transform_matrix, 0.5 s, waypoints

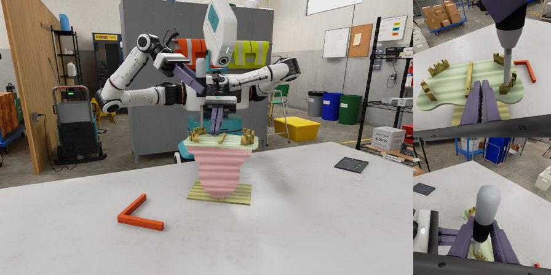R 510 -196 334, 58 59 -56, 71 -71 -1, 32. L 528 -160 195, 79 -37 -49, -42 -91 0, 4. Base. Camera 1328 -427 409, -92 27 -27, 29 96 0
right matrix: 0.402 0.705 0.584 0.510 0.391 -0.709 0.587 -0.196 0.828 -0.008 -0.561 0.334; gripper: 0.032
left matrix: 0.446 -0.421 0.790 0.528 -0.209 -0.907 -0.365 -0.160 0.870 -0.002 -0.492 0.195; gripper: 0.004
base: 0.000 0.000 0.000

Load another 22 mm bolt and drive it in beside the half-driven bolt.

right matrix: 0.406 0.705 0.582 0.509 0.394 -0.709 0.584 -0.196 0.825 -0.008 -0.566 0.334; gripper: 0.000
left matrix: 0.457 -0.421 0.784 0.528 -0.214 -0.907 -0.362 -0.159 0.863 -0.003 -0.505 0.190; gripper: 0.007
